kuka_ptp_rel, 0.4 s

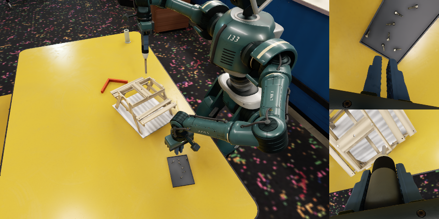R joints 100 63 -78 117 105 -99 63, 393 -244 348, 7 11 -99, -10 -99 -12, 36. L joints 85 52 -110 108 84 -66 154, 408 219 86, -4 -7 -100, 99 13 -5, 9. Torso joints 417. Base. Camera 667 712 885, -26 -66 -70, -93 37 0

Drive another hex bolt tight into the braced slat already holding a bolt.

R: PTP_REL {A1 -2.91, A2 1.08, A3 -4.84, A4 -1.26, A5 -5.51, A6 -0.87, A7 -4.68}
R: GRIP(0.0)
L: PTP_REL {A1 -2.66, A2 1.00, A3 -2.37, A4 0.66, A5 -7.92, A6 1.60, A7 7.99}
L: GRIP(9.7)
